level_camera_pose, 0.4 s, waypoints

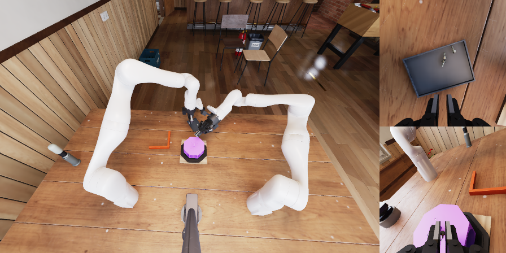R 55 686 489, -73 42 -55, -36 44 82, 6. L 4 753 647, 0 100 -1, 17 0 -99, 11. Camera 819, 0 79 62, 100 0 0
R514671372427542445464544582006 L501688412500600499517500401011

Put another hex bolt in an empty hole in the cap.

R515671367424529442442509581000 L508692414500600500496500400011
